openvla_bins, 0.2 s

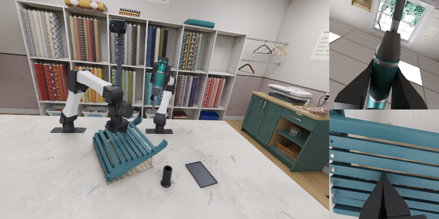R -220 125 836, -1 87 50, 81 30 -50, 0. L -30 -120 674, -1 19 -98, 98 21 3, 37. Camera 556, 11 -92 -37

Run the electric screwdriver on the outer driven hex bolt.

128 128 128 128 128 128 0 128 107 145 113 123 138 93
